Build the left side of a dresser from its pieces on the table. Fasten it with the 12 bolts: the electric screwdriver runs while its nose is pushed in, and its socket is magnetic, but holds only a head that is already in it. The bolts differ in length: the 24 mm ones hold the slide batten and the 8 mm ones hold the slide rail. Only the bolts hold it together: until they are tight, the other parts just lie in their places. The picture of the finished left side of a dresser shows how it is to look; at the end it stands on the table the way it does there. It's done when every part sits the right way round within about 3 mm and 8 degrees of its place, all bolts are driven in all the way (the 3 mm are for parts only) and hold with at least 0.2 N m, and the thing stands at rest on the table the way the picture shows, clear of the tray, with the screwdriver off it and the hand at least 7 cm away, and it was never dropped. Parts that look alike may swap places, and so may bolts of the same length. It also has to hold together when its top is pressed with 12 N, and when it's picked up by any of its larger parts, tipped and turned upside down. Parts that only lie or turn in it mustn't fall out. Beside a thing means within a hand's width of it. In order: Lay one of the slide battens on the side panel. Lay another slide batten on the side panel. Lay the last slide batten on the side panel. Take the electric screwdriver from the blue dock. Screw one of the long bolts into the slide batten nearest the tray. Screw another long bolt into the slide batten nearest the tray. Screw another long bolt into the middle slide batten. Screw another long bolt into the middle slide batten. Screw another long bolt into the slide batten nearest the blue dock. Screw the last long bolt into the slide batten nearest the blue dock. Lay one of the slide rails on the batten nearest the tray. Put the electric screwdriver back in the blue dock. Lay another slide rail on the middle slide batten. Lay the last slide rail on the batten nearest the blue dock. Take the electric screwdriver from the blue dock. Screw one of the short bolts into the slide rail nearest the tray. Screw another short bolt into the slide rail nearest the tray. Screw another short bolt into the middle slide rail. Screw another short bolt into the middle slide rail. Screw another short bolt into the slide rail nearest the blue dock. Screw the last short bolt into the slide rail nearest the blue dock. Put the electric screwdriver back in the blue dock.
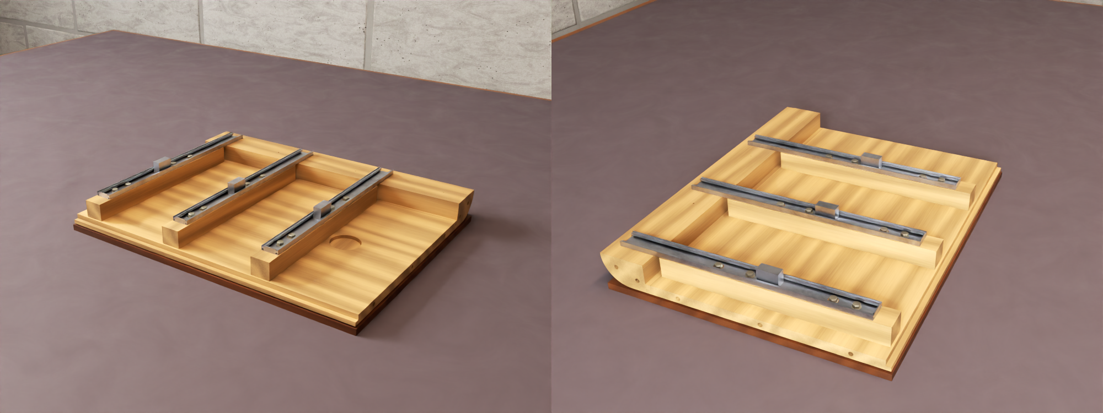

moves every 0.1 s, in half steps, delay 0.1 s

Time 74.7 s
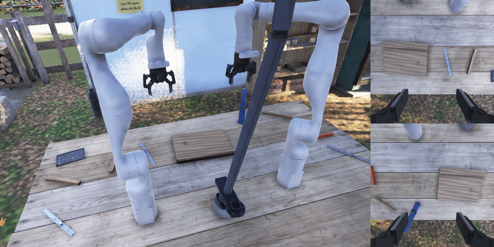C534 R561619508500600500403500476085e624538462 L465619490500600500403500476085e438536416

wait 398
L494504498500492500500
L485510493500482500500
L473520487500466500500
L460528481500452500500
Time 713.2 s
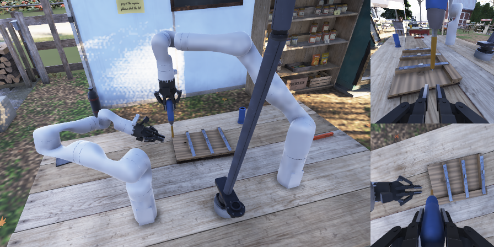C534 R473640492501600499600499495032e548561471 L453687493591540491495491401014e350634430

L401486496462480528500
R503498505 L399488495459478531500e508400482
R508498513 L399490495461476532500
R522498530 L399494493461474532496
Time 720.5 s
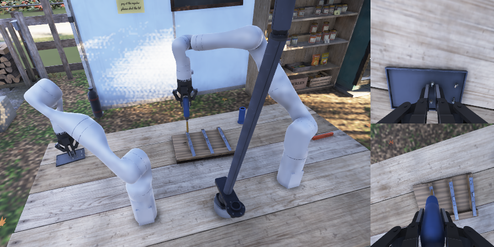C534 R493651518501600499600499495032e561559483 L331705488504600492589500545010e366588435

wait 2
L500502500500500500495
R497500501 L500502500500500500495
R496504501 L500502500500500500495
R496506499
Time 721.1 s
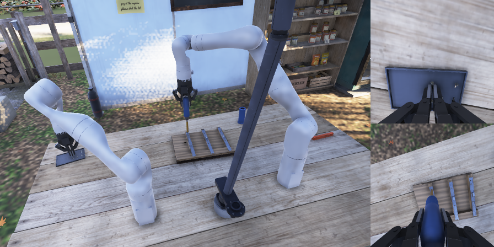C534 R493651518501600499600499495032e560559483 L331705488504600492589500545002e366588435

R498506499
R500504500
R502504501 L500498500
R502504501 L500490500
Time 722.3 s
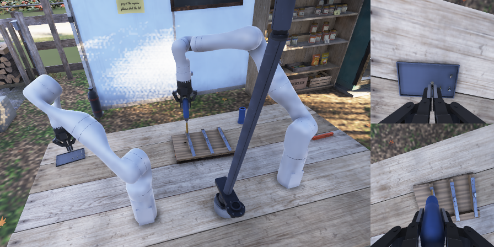C534 R492653518501600499600499495032e560559483 L331696487504600492589500545002e368584434

hold
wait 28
R501500498
R501496498
R500494500
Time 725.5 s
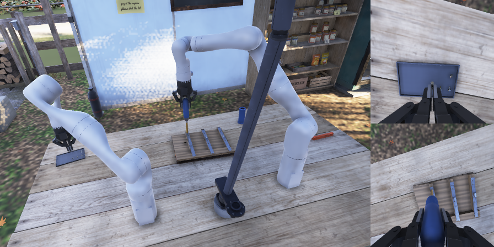C534 R493653518501600499600499495032e560559483 L331696487504600492589500545002e368584434

hold
R500498500
R500502500
R500502500
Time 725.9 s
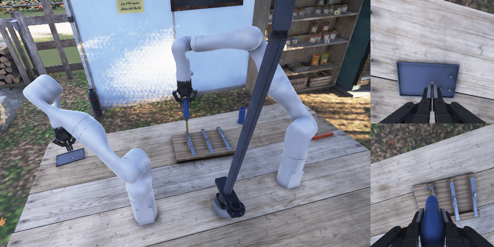C534 R493653518501600499600499495032e560559483 L331696487504600492589500545002e368584434

R500504500
hold
hold
hold
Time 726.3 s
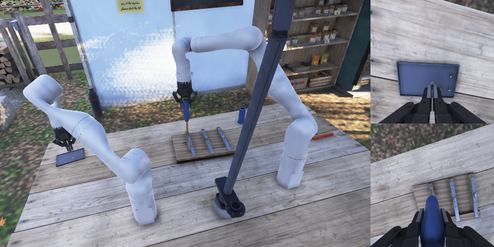C534 R493654518501600499600499495032e560559483 L331696487504600492589500545002e368584434

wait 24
R500500500
R499502502
hold
R500502500
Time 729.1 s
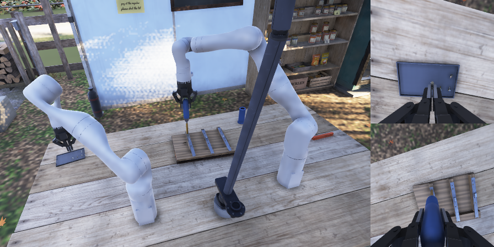C534 R492654518501600499600499495032e560560483 L331696487504600492589500545002e368584434

hold
hold
hold
hold
hold
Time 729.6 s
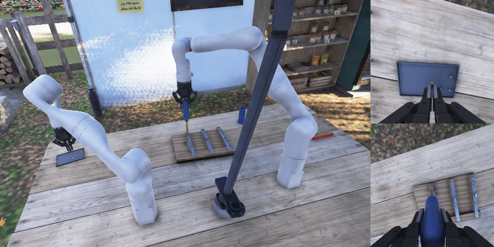C534 R492654518501600499600499495032e560559483 L331696487504600492589500545002e368584434

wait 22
R500498500
R500496500
hold
hold
R500496500
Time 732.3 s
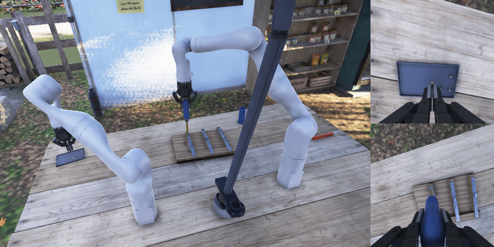C534 R493654518501600499600499495032e560559483 L331696487504600492589500545002e368584434

R500498500
R500500500
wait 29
R500504500 L508498500501504496500
R500508500 L521496500502510494500
R500512500 L546492502504520489500
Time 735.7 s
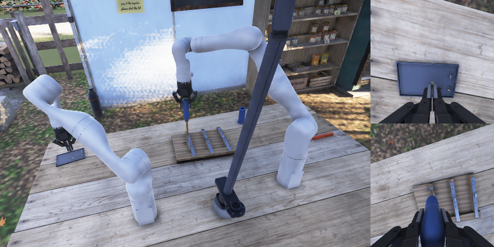C534 R493654518501600499600499495032e560559483 L333696487506600493591498542002e368584433

R500516500 L572486504506530481500
L589482503506536475500
R501514498 L597482505506542473500
L603484505509544471500e489504482
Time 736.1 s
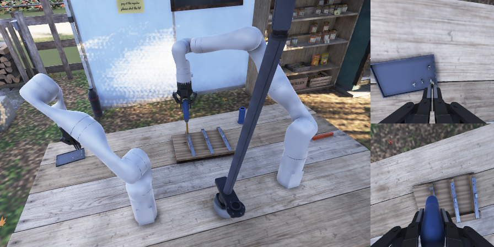C534 R492655518501600499600499495032e560560483 L348693488518598494596483520002e367581430

L604484503512542470500
L604486501512542470500
L608486503513542471500
L604486501515540471500
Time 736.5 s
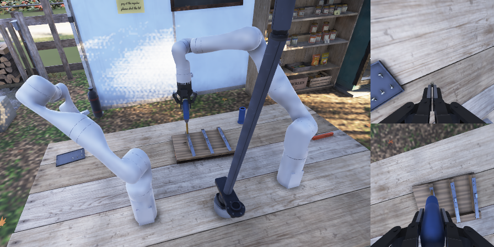C534 R492655518501600500600499495032e560560483 L374689489538592493591461482002e365582427

L601488498518540470500e478526485
L604490501520540469500
R503512499 L604494503522538469500
L603494505524536470500
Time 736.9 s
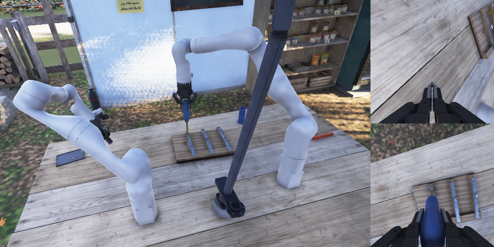C534 R492656518501600499600499495032e560560483 L393687490553585492574450455002e361588424

L604496503526536470500
R500512500 L604496501528534471500
L604496501529532469500e473560500
L604496503530530470500
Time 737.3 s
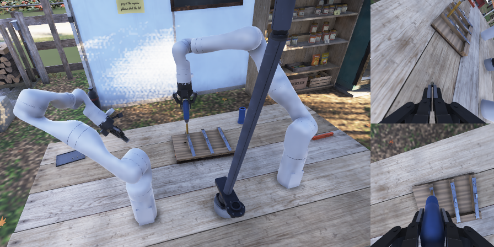C534 R492656518501600499600499495032e560560483 L416686490568573492547449428002e356598425

R501512498 L603500505532530470500
L606502504535528469500
Re504502508 L607506500537526470500
L606506502537524470500
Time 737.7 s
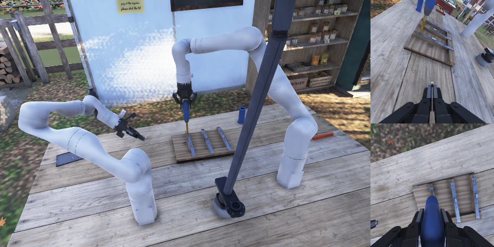C534 R492656518501600500600499495032e560560484 L439686491580559492518462409002e352614428

L606506504537522470500e490606524
R502512501 L601508505536520472500
L592508502533518475500
L571506501527514479500
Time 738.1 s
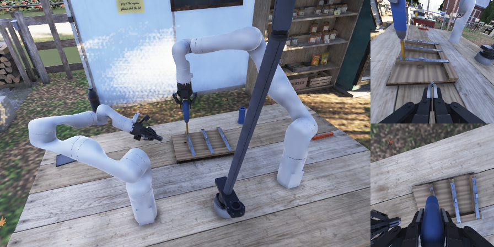C534 R492656518501600499600499495032e560560484 L461687492590543491496487401002e352635434

L546504500519510487500
L523502501509504492500
hold
L500502500
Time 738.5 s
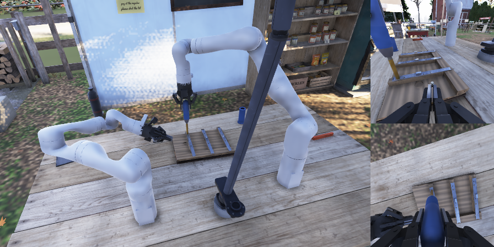C534 R492656518501600499600499495032e560560484 L470688492593536490489499401002e353642436

hold
hold
hold
hold
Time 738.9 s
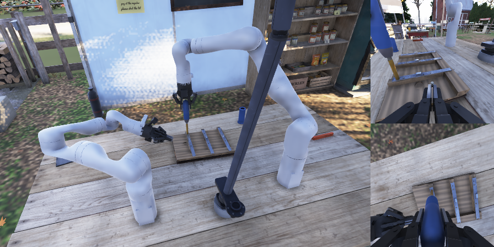C534 R492656518501600499600499495032e560560484 L470688492593536490489499401002e353642436

hold
hold
hold
hold
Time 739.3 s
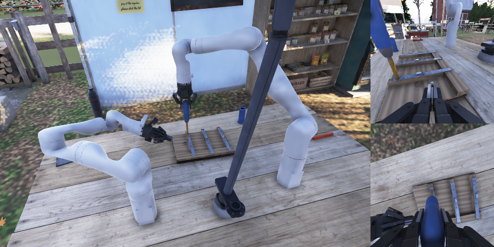C534 R492656518501600499600499495032e560560484 L470688492593536490490499401002e353642436

hold
hold
hold
hold
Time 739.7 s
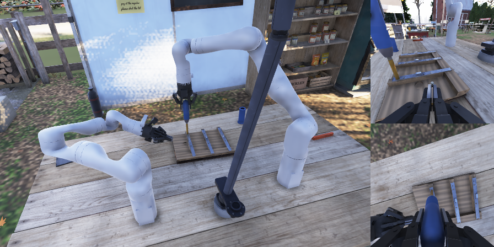C534 R492656518501600499600499495032e560560484 L470688492593536490490499401002e353642436

hold
hold
hold
hold
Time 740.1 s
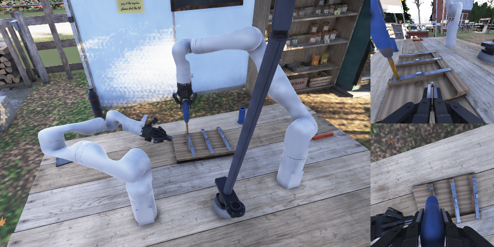C534 R492656518501600499600499495032e560560484 L470688492593536490490499401002e353642436

hold
hold
hold
hold
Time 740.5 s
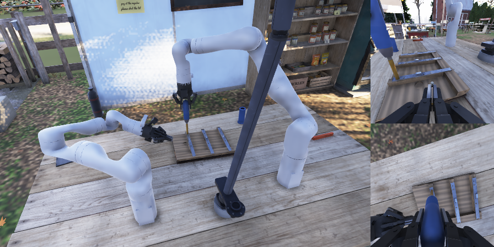C534 R492656518501600499600499495032e560560484 L470688492593536490490499401002e353642436

hold
hold
hold
hold
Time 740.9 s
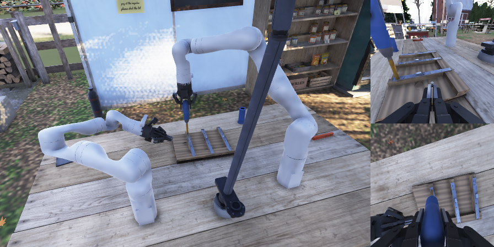C534 R492656518501600499600499495032e560560484 L470688492593536490490499401002e353642436

hold
hold
hold
hold
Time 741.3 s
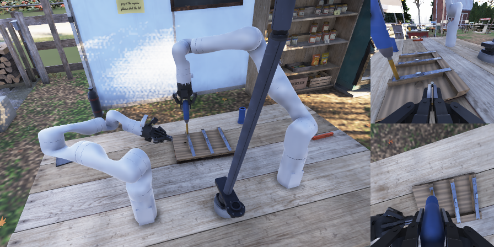C534 R492656518501600499600499495032e560560484 L470688492593536490490499401002e353642436

hold
hold
hold
hold
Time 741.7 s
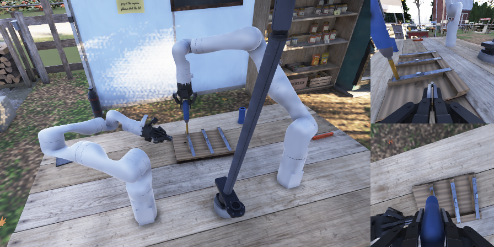C534 R492656518501600499600499495032e560560484 L470688492593536490490499401002e353642436

hold
hold
hold
hold
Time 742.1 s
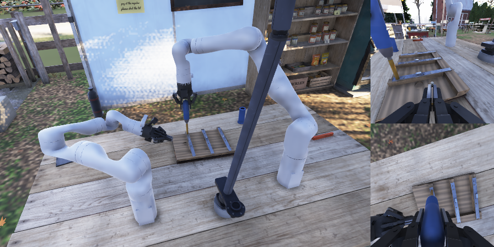C534 R492656518501600499600499495032e560560484 L470688492593536490490499401002e353642436

hold
hold
hold
hold
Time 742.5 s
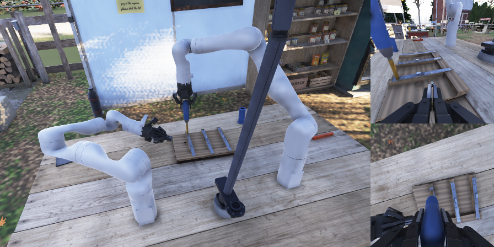C534 R492656518501600499600499495032e560560484 L470688492593536490490499401002e353642436

hold
R503508499
R503494499
R502476501
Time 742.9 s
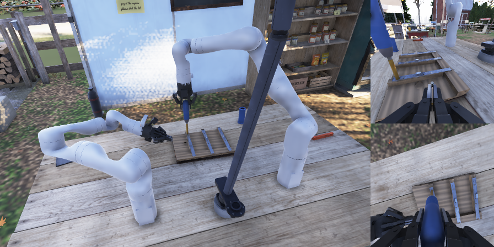C534 R493656518501600500600499495032e561560484 L470688492593536490490499401002e353642436

R498454499
R499428497
R496434499
R500460500
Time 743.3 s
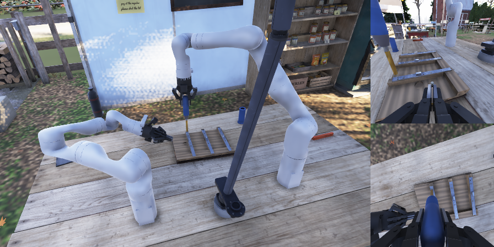C534 R492645517501600499600499495032e561558482 L470688492593536490490499401002e353642436

R501480503
hold
hold
hold
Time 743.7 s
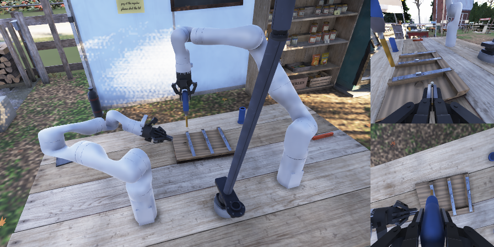C534 R492642518501600499600499495032e561558482 L470688492593536490490499401002e353642436

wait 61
R497494497
R489486488500498500500
R477474472500494500500
R464462453500492500500
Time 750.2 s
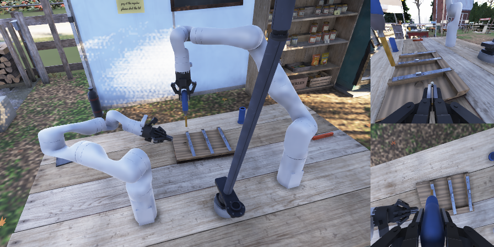C534 R490639515501600499600499496032e560558481 L470688492593536490490499401002e353642436

R455456438500490500500
R448458427500488500500
R444466424500486500500
R446474426500486500500
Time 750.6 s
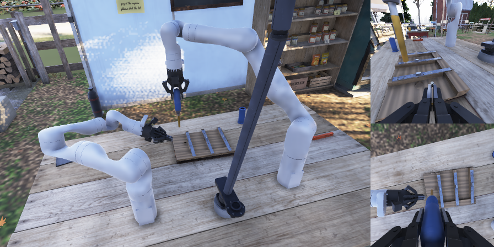C534 R479631500501600499600499505032e552559474 L470688492593536490489499401002e353642436

R456488440500490500500
R475508467500494500500
R491516489
R499510497
